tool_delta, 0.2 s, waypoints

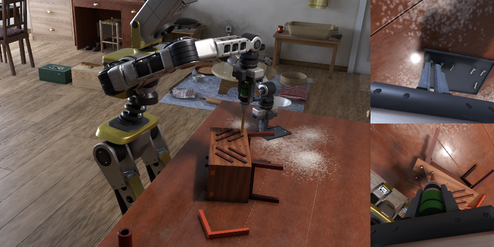R 237 576 1511, 0 100 0, 63 0 -78, 37. L 383 866 1838, 0 100 0, 89 0 46, 9. Base. Camera 885, 1 41 91, 100 -2 0

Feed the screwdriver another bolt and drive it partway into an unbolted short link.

R500500499500500500463 L500500496500500498501 B500500500
